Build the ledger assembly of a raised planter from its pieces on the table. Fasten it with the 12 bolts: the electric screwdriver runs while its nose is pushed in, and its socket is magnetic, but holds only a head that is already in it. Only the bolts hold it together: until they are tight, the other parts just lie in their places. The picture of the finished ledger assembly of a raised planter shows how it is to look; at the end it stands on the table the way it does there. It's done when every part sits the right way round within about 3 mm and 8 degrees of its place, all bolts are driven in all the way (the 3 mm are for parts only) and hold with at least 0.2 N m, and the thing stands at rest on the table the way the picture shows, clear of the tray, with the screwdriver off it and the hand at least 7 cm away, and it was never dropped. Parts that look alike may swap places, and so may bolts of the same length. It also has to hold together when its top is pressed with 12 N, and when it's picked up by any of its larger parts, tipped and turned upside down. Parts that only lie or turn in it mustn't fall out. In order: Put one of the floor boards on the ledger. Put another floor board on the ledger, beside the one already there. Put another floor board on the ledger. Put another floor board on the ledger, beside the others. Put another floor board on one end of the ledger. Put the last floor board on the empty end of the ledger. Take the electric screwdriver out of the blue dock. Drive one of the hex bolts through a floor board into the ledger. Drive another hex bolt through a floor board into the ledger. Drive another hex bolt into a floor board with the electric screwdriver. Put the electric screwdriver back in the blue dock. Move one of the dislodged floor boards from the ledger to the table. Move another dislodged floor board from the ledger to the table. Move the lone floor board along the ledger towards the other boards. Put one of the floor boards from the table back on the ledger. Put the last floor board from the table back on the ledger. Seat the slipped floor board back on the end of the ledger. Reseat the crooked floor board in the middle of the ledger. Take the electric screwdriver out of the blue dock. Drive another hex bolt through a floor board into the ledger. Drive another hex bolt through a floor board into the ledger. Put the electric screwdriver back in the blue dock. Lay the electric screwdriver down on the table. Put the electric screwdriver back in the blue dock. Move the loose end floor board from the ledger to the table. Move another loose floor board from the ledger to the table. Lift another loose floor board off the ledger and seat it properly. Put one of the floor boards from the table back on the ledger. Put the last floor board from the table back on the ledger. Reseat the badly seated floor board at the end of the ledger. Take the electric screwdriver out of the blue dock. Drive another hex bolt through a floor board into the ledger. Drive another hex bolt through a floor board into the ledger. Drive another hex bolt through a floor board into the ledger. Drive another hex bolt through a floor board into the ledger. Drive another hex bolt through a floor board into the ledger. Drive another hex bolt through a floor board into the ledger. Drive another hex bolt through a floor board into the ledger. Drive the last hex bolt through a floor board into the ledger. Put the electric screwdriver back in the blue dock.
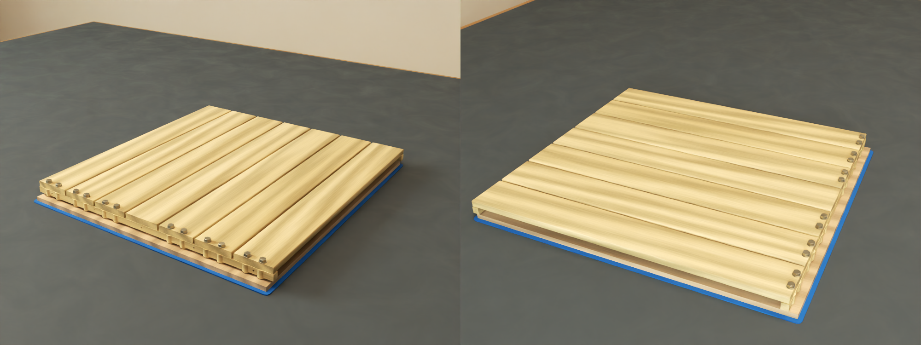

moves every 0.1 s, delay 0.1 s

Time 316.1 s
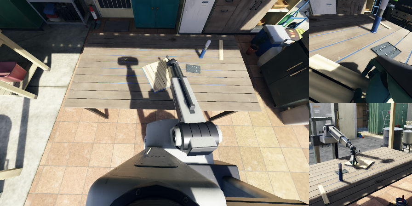C569 R550717430473592528591515539012t517525604i517573605m507532570r492528565l483531557e541659379

hold
Rt500508497
Rt500505498i500495498r500500499
Rt500501500i500499500r500500499l501500500
Rt500499500i500501500r499500500l500500499
Rr499500500l500500501
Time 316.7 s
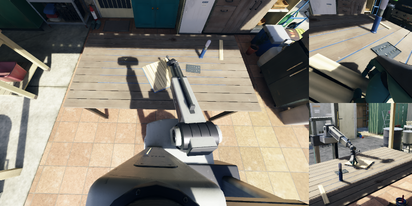C569 R550717430473592528591515539013t517525605i517573605m507532570r492528565l483531556e541659379

Rt500498500i500502500r500500499l500500501
Rt499495501i499504500m500501507r500500503l500500506
Rt499494502i499505500m500502509l500500505
Rm500503510r500502509l500501509
Rm500503509r500501506l500500505
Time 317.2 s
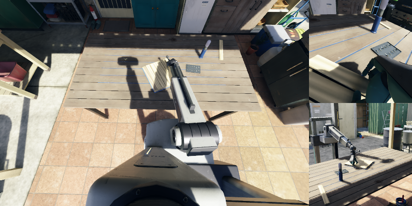C569 R550717430473592528591515539022t516519606i516578605m507534578r492529569l483531562e541659379

Rm499502507
Rm499501506r500501503l500500502
Rr500502505l499502506
R500499501
R500495500
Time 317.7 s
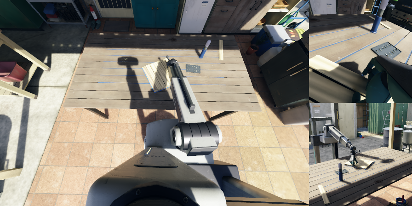C569 R550717430473592528591515539024t516518607i516578605m506536586r492531577l482532570e541659379

R500490500l500500501
R501485501
R501486501
hold
hold
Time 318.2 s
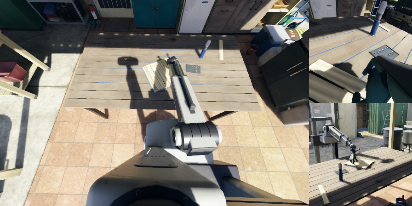C569 R550711430473592528591515539024t516518607i516578605m506536586r492531578l482532570e541654378

hold
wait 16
R501499502500499500500t500502499i500498500
R501497508498493498500t501504498i501495500
R501496513497488496500
R501496516496484495500t501504498i501495500
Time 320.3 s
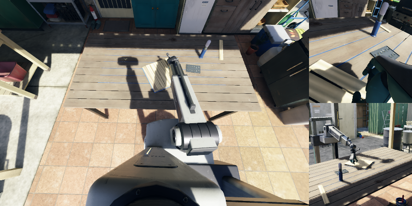C569 R550711432473593524588514545020t517521605i517576605m506536586r492531578l482532570e542653381

R500497517496483495500t500504499i500495500
R499498517496483495500t500504499i500495500
R499499517497483494500t500504500i500495500
R500499518497482494500i500495500
R500500518497482494500t500502500i500495499
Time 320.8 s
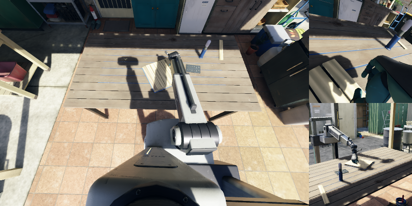C569 R550710440478597509571509570011t517526604i517569605m506536586r492531578l482532570e545652391

R498501518498483493500t501502500i501495499
R497501518499483493500t500503500i501495499
R498501519499482493500t500503500i501495499
R500502518499483494500t500503500i501495499
R500503518500483494500t500503500i500495499
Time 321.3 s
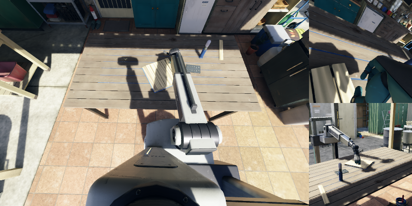C569 R549710450490599500545505589003t517530604i519561604m506536586r492531578l482532570e546653400

R499504518500483493500t500503500i500496499
R498505517500483493500t500504500i500496499
R498507516501484494500t500504500i501496499
R499510514501487495500t500504500i501496499
R500511511501492497500t500504500
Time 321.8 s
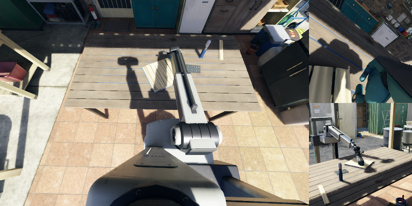C569 R549713459503600499516501599000t517536604i520555603m506536586r492531578l482532570e547657408

R501508506501496499500t500504500
R501503502t500504500
Rt500503499
Rt500503499
Rt500503499
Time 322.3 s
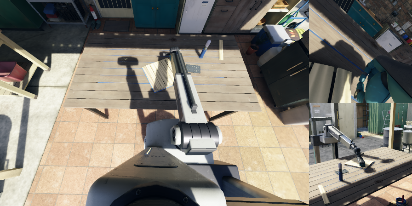C569 R549716461505600500511500599000t517541604i520554603m506536586r492531578l482532570e547659409

hold
Rt501499499
Rt501501497i500496498m500500498r500499498l501500499
Rt501505496i501494496m501498496r500499496l501499496
Rt501507495i501493495m501498496l502499496
Rt501508496m500498496r500499496l502499496
R500501500t501507496m500498496r500499496l501499496
R500503500m500499496r500499496l501499496
